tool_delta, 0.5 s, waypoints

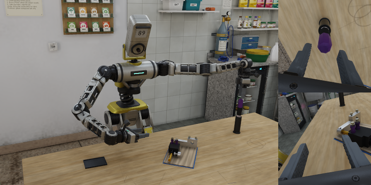R 31 658 1350, 81 13 57, 58 1 -82, 60. L 661 519 1616, 0 100 0, -8 0 -100, 46. Base. Camera 779, 0 30 95, 100 -1 0

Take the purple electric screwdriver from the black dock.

R500500500 L500500581 B500500500
